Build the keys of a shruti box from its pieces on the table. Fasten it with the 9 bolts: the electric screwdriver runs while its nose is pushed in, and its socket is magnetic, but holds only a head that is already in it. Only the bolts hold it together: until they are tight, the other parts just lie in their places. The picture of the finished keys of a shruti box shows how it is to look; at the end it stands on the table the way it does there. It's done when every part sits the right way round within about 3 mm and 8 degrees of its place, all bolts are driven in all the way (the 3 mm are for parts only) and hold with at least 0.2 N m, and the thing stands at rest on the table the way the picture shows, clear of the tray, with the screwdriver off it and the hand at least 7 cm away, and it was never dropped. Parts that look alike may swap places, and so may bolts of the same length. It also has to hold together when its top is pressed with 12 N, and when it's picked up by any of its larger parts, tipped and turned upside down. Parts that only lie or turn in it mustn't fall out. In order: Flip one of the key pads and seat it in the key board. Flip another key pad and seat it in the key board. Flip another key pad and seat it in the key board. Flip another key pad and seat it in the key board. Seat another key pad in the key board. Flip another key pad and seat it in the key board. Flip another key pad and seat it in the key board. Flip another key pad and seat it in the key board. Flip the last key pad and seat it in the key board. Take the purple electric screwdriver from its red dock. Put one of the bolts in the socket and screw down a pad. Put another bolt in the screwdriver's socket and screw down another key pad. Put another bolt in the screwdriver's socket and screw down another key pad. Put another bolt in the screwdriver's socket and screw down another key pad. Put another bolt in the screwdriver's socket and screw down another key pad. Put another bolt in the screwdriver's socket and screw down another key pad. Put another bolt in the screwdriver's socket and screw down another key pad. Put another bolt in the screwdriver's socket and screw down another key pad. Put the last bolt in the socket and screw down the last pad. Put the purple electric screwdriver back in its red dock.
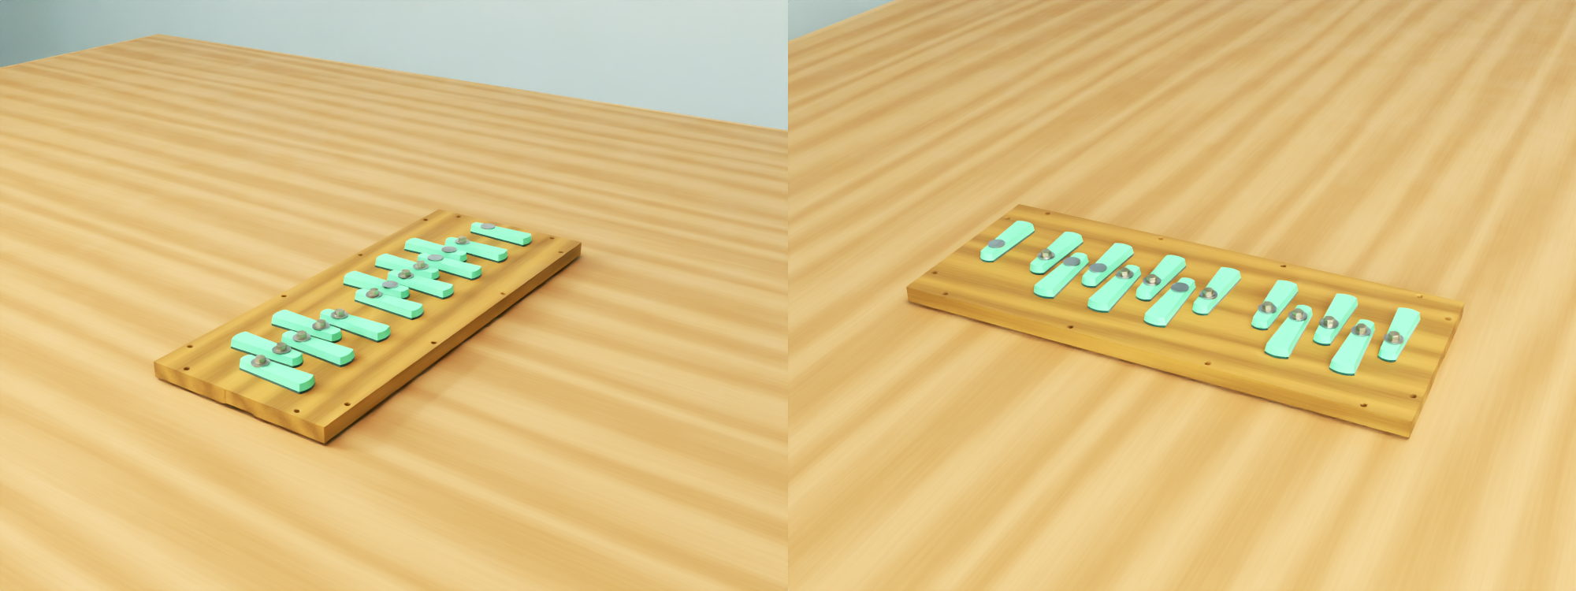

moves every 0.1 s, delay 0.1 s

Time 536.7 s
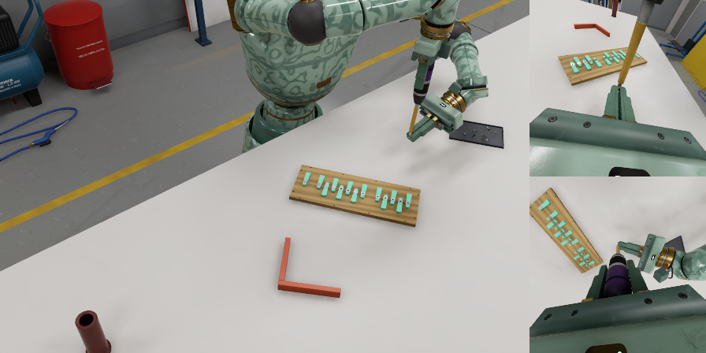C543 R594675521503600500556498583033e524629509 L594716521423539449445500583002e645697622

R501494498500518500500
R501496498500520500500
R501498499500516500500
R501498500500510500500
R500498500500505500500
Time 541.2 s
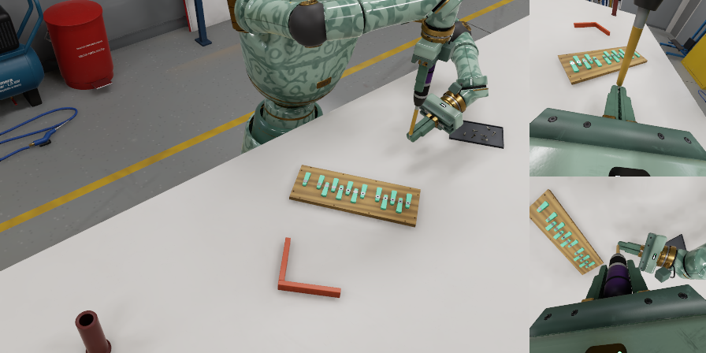C543 R594677521502600501554498584033e524630508 L595717521424540449445500583002e645696622

R499500501500505500500 L499499500
R499500501500506500500
hold
R500500501
hold
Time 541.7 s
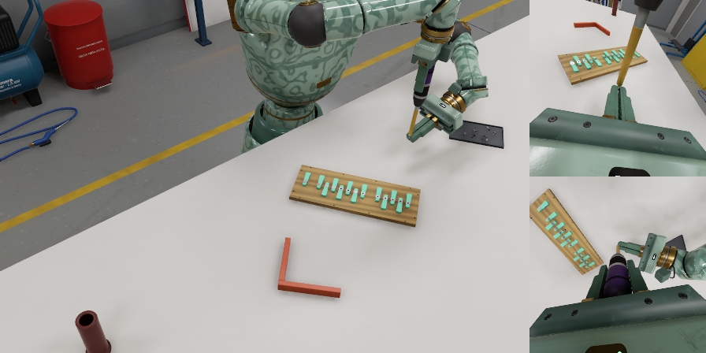C543 R594677520502600501556498583033e524630508 L594717521424540449445500583002e645697621

hold
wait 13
R499498501
R499496501
R499492501
R499490501500502500500
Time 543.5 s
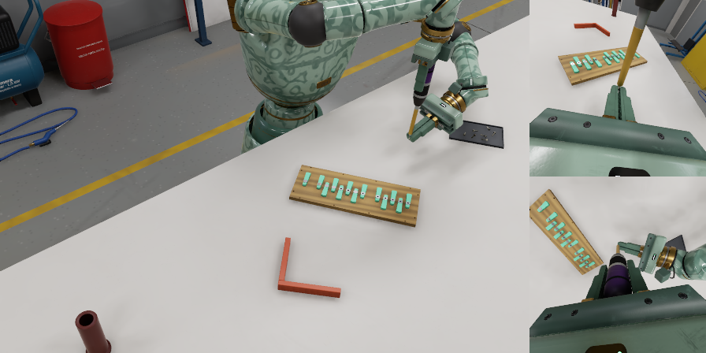C543 R594676521502600501556498583033e524630508 L594716521423539449445500583002e645696621

R500491500500506500500
R500493499499511500500 L500500501
R501495499499517500500
R501496499500520500500
R501497499500517500500
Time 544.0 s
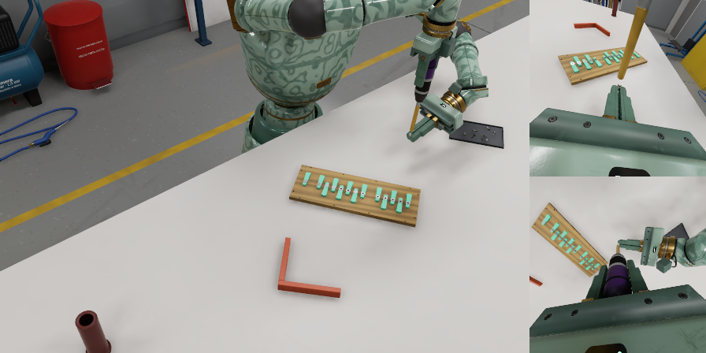C543 R594673520502600500571498570033e524626510 L595717521423539449445500583002e645697622

R500498499500511500500
hold
hold
R500498501
hold
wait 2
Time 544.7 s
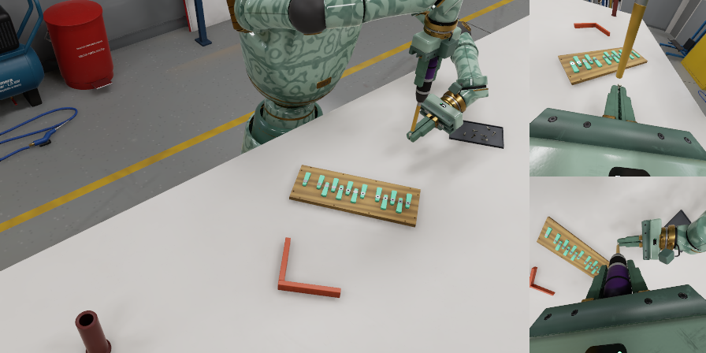C543 R594673520502600500580498560033e524624511 L595717521423539449445500583002e645697622

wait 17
R499499501
R499500501
R499502502
R499504502
R499505502
R498505502
R498503502
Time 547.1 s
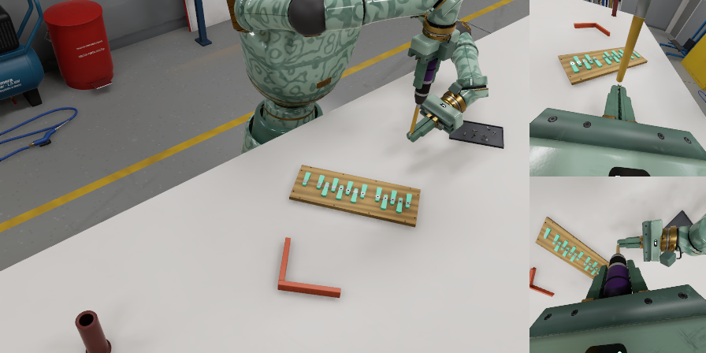C543 R594676521502600500580498560033e524626510 L595717521423539449445500583002e645697622

R499502502
hold
R500500501
R500500500500499500500
R499500500500494500500
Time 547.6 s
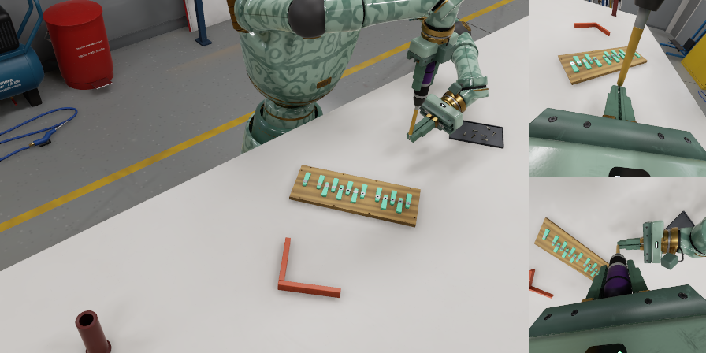C543 R594677521502600500580498560033e524626510 L595717521423540449445500583002e645697622

R499499500500489500500
R499499500500486500500
R500498501500485500500
R500498500500485500500
R499498500500487499500
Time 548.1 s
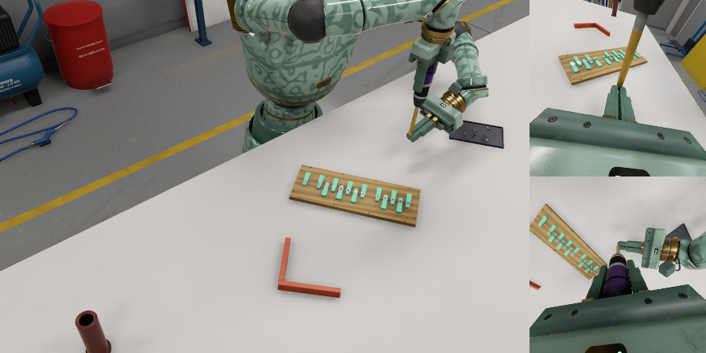C543 R594677521502600501565498576033e525629509 L595717521423539449445500583002e645696622

R499498500499496499500
R499499501498505500500e500501499
R500499501499506500500 Le501499500
R500500500
hold
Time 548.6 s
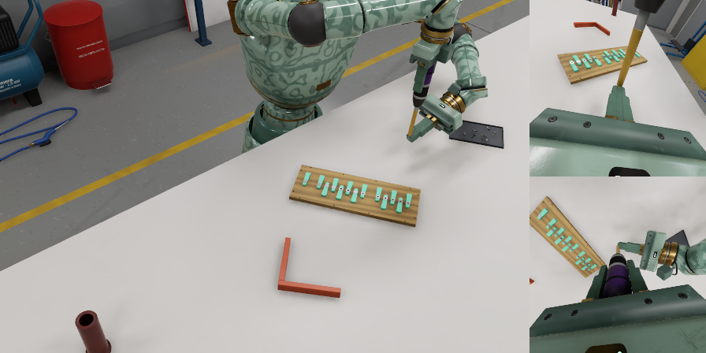C543 R594677520502600501563498577033e524628509 L595717521424540449445500583000e645696621

hold
hold
hold
hold
hold
